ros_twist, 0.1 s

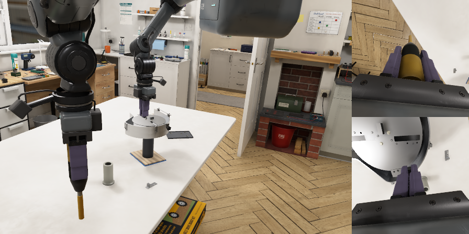R 245 -383 248, 0 0 -100, -60 80 0, 7. L 380 290 363, -1 0 -100, 27 -96 0, 36. Base. Camera 264 802 652, -12 -94 -33, -99 11 6

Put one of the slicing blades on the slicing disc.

right_twist: {linear: {x: -0.032, y: -0.218, z: -0.009}, angular: {x: 0.01, y: 0.00, z: -0.25}}
right_gripper: {position: 0.000}
left_twist: {linear: {x: 0.000, y: 0.000, z: 0.000}, angular: {x: 0.00, y: 0.00, z: 0.00}}
left_gripper: {position: 0.027}
cmd_vel: {linear: {x: 0.000, y: 0.000}, angular: {z: 0.00}}
